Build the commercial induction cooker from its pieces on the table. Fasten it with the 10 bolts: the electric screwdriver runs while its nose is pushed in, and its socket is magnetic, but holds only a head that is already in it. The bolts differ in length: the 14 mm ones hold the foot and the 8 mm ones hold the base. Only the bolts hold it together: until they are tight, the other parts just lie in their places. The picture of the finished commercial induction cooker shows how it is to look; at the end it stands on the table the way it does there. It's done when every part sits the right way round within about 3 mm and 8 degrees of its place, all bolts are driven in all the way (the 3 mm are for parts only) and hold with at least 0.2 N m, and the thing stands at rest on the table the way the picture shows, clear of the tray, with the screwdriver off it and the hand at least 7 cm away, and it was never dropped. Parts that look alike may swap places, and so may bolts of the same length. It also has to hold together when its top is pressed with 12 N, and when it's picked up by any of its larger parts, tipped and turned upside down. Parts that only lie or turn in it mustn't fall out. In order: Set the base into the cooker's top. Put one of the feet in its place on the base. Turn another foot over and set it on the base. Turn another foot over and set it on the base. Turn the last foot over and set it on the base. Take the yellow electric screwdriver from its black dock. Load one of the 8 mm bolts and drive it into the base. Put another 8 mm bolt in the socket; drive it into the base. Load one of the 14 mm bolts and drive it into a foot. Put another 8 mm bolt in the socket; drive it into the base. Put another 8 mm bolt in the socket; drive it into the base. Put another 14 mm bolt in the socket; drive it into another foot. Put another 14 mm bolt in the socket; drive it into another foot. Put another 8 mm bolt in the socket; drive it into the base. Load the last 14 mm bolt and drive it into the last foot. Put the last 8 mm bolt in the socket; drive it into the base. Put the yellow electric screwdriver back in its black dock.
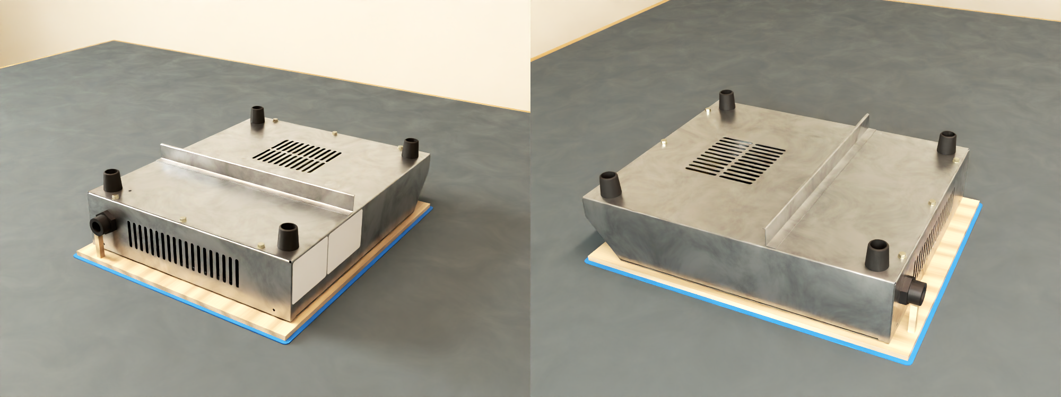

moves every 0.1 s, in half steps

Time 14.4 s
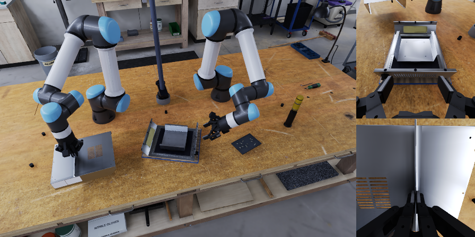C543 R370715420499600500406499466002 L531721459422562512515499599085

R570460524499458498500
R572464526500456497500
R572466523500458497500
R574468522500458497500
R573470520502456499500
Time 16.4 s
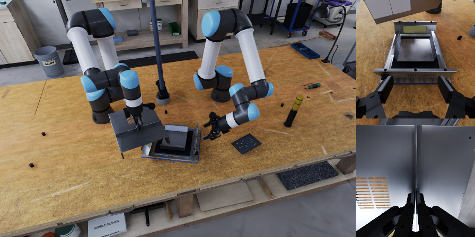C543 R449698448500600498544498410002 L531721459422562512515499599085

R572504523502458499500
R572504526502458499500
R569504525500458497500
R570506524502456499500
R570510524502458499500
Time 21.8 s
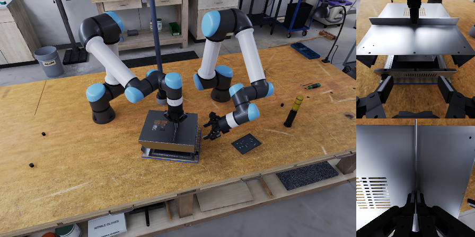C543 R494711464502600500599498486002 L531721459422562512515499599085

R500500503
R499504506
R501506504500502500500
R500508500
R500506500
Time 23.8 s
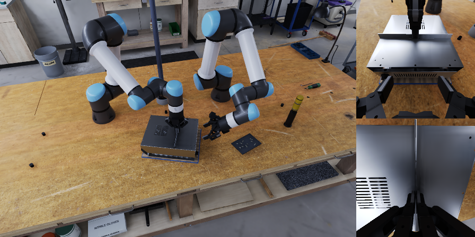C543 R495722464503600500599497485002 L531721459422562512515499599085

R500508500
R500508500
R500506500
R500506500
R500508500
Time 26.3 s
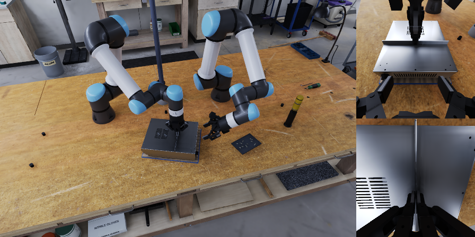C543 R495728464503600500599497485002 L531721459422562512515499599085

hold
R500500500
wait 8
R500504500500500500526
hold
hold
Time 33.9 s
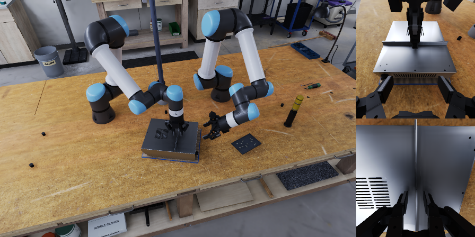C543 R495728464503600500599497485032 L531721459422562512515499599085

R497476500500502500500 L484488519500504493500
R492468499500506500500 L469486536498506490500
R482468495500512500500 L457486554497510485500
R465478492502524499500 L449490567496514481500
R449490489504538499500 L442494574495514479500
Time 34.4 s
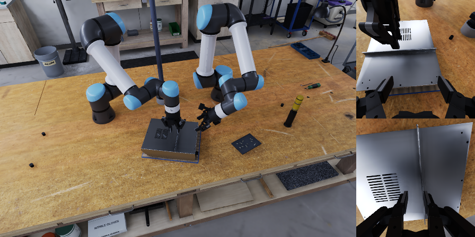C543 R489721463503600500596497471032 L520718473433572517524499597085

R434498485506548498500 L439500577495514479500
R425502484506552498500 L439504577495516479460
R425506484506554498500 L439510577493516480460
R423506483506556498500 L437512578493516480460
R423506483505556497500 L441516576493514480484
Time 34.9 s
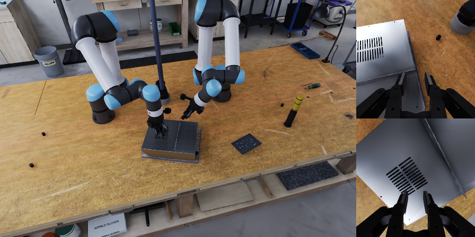C543 R469722459507600503570497428032 L504720494451585521538499593032

R423506483503556498500 L441518573491514480500
R421506485503556498500 L439522574489514481500
R421506482502556496500 L439526574490514482500
R425506479502554496500 L441530573490514482500
R428504477502556496500 L442534574490514482500
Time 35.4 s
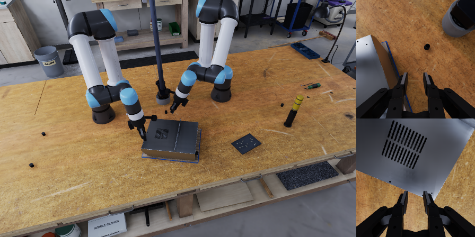C543 R448724454513599501523497403032 L488727514471594517550500587032

R433504471502556496500 L446536569491514484500
R434506465501554494500 L450536562492514486500
R437508459499556496500 L457538554492512489500
R439508457499556496500 L468536542491508491500
R439508455499554496500 L480530524497504495500
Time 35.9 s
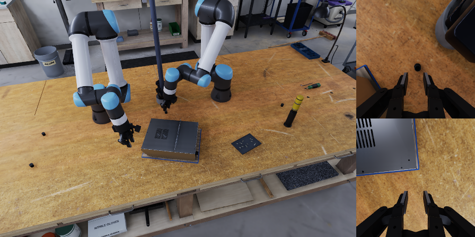C543 R430726444518598493471499404032 L477737529484598512558499581032

R435506453498556497500 L491522511499502498500
R428506453498556497500 L495512503
R424506453495556496500
R421506457495556496500
R419506461496556498500
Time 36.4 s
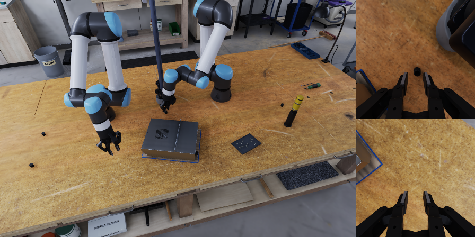C543 R410727432516597482426500433032 L476739529484598512559499581032

R414506465494556499500
R411508470494556499500
R410506475494554499500
R407508479493554500500
R405508483493556500500
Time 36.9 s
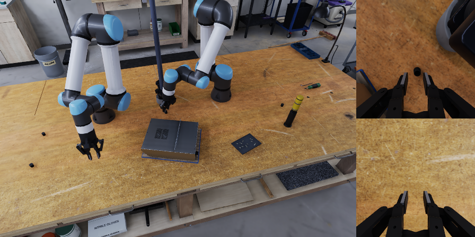C543 R385729425506596471402500479032 L476739529484598512559500581032

R406506488493558500500
R407506492494556502500
R406506498495556503500
R409506503495556503500
R413506505493556505500
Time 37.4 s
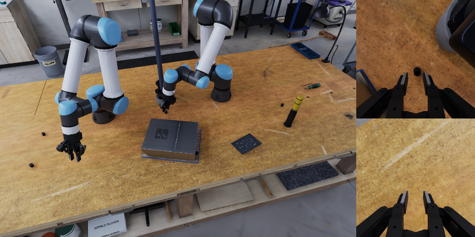C543 R360731425489594467405500532032 L476739529484598512559500581032

R412506510493558505500
R416506512493556505500
R418506516495556506500
R422506518496556505500
R425506515497556507500
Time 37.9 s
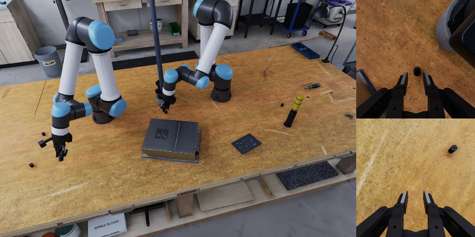C543 R337732429470592474435500576032 L476739529484598512559500581032

R426506510497556507500
R427506500497556507500
R423508495499556508500
R424506489499554508500
R422504486499556508500
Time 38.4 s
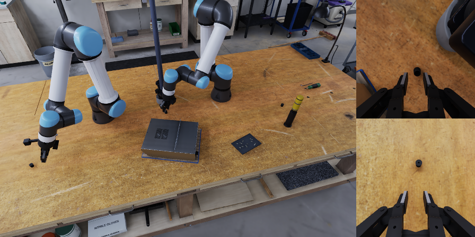C543 R316734429456589492483500598032 L476739529484598512559500581032

R422504486500556507500
R425508487500552507500
R436512489500544507500
R449516489502536506500
R468516493501522504500
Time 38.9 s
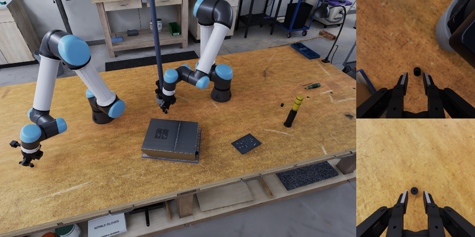C543 R299737426452587512525500597032 L476739529484598512559500581032

R485516496500510503500
R496510498
R499504498500500500500
hold
hold
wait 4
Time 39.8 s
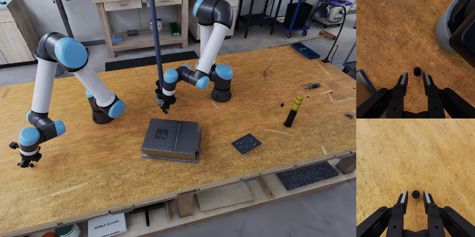C543 R298739426452587513527500596032 L476739529484598512559500581032

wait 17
L501502502
L500502503
L498506504
L497512507
L500518507
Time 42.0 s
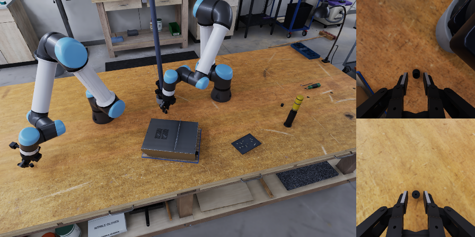C543 R298739426452587513527500596032 L476741531484598512559500581032

L501520504
L501518502
L500514500
L500510500
L500506500
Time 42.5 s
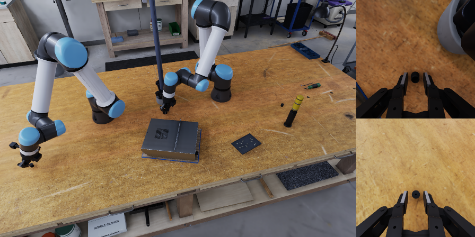C543 R298739426452587513527500596032 L476745531484598512559499581032

L499502498
hold
hold
L500500500500500500480
hold
hold
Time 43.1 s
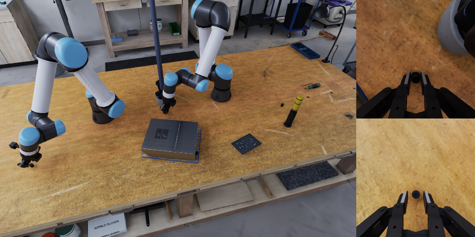C543 R298739426452587513527500596032 L476745531484598512559499581017

hold
hold
L500500500500500500494
hold
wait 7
L500496500
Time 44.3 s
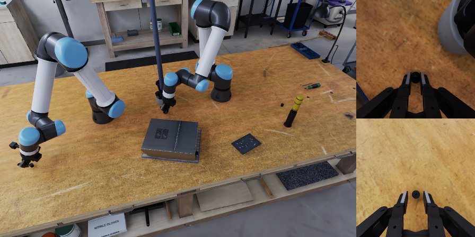C543 R298739426452587513527500596032 L476745531484598512559499581017

L502488499
L504480495
L516472484
L531466471
L548466457
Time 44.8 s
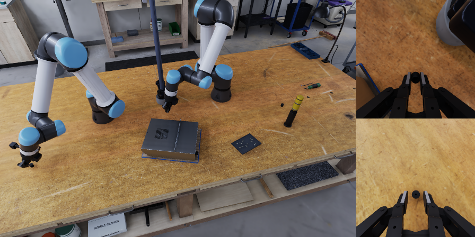C543 R298739426452587513527500596032 L480738526483598512559500581017

L559468444500502497500
L566470437
L571472434499502498500
L572472432
L571472434500502497500
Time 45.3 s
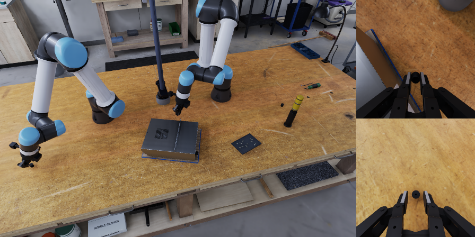C543 R298739426452587513527500596032 L499730509483598512560500580017

L572472432
L572472432500502497500
L570470432
L568472433500502497500
L562480442
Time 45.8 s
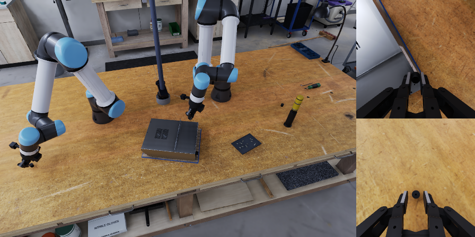C543 R298739426452587513527500596032 L517722490484598513561499579017

L553490451
L536498468499502498500
L521504481
L509506491
hold
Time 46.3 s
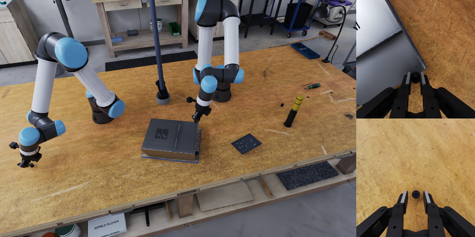C543 R298739426452587513527500596032 L524722484485598513562499578017

hold
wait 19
L500502500
hold
L498504504
L493510507
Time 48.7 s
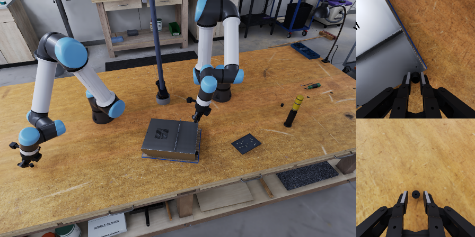C543 R298739426452587513527500596032 L524723484485598513562499579017

L491516509
L491518509
L491514509
L495512506
L497512502
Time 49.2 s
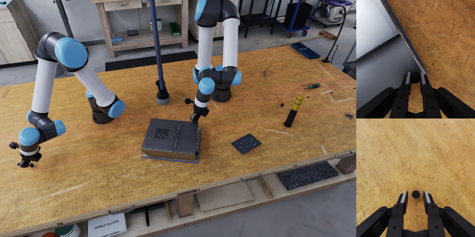C543 R298739426452587513527500596032 L522727486485598513562499579017

L499510498
L500508500
L500506500
hold
L500504500
L500504500500500500515
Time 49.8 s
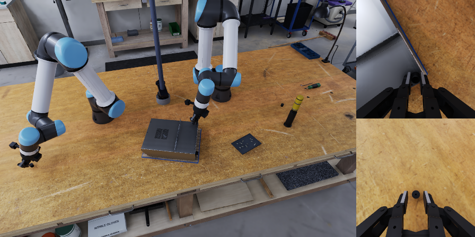C543 R298739426452587513527500596032 L522728486485598513562499579017

hold
hold
hold
hold
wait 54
R500502500
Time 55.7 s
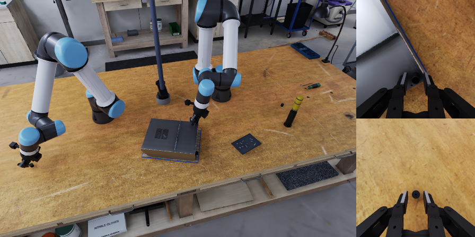C543 R298739426452587513527500596032 L522729486485598513562499579032

R500506500 L500498500
R503512500 L500492500
R503520500 L500484500
R503524500 L502472499
R501522502 L503460498500498500500
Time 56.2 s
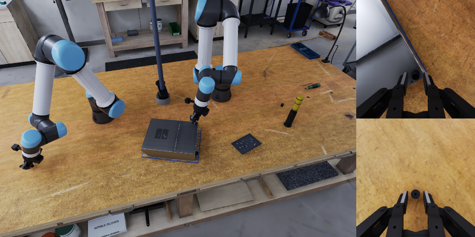C543 R298743426452587514527500596032 L522724486485598513562499579032

R500514500 L510448498499496498500
R500510500 L519438496498494497500
L533428494498490497500
L544422494498486494500
R500500500500500500480 L555418488496482491500
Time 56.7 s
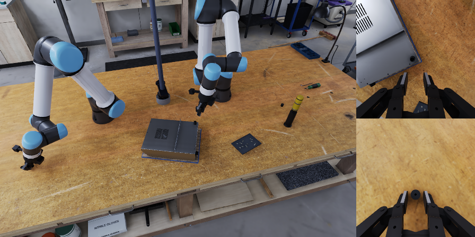C543 R298745426452587513527500596032 L530705485487599508554500584032

L565426481496478488500
L576440479496476488500
L588452475496474488500
L594464474496474488500
R500500500500500500494 L599472477498476487500
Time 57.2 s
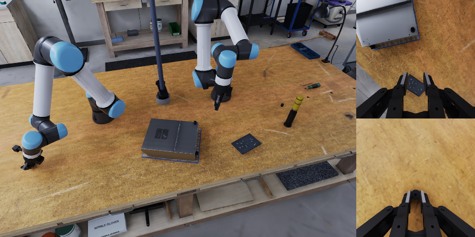C543 R298745426452587514527500596017 L552691478496600502533500594032

L602476482497476485500
L605480486498476487500
L606482492498478487500
L609486499498480487500
L608488505499480488500
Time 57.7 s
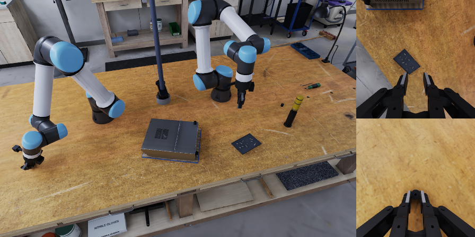C543 R298745426452587514527500596017 L581686476506600500513500599032

L604490513501480487500
L604492520501480487500
L605494524501480487500
L603494528501482487500
L603494536501482487500
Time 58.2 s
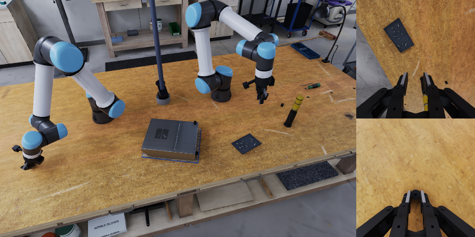C543 R298745426452587514527500596017 L609683482515599501495499600032

L599496541502482489500
L597498545502482489500
L594502551502482489500
L592504558502480489500
L587506561504480488500
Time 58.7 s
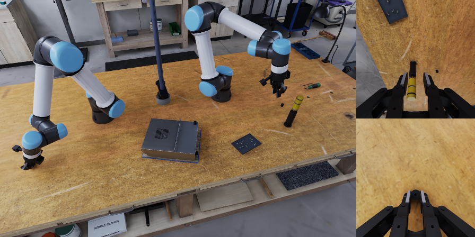C543 R298745426452587514527500596017 L634683495523597506478499597032

L583506564504480488500
L579510572505478489500
L574516575506478488500
L568520577507478485500
L563524580507476485500
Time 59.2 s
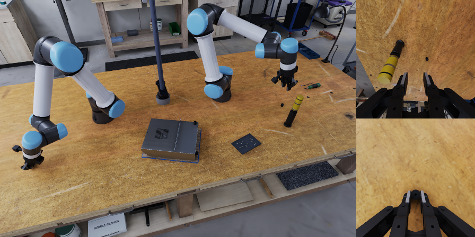C543 R298745426452587514527500596017 L654687515530594515458499591032

L559530581506476488500
L552544581506476488500
L542556571508476487500
L534570559509478489500
L526584545507484493500
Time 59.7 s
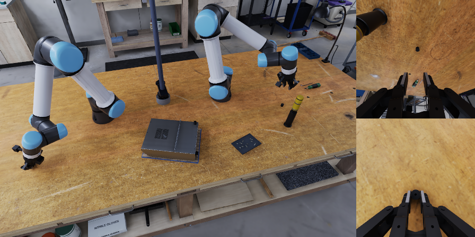C543 R298745426452587514527500596017 L666701533534590527440499580032

L522594536505488494500
L519602531505488494500
L516602526505490494500
L513602525504490495500
L512594521504492495500
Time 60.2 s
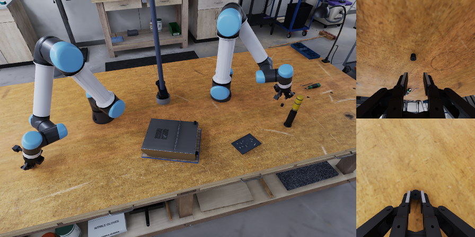C543 R298745426452587514527500596017 L671728541535587534432498573032

L510578515502494496500
L506558508502496496500
L503536505
L500518503
L498506501
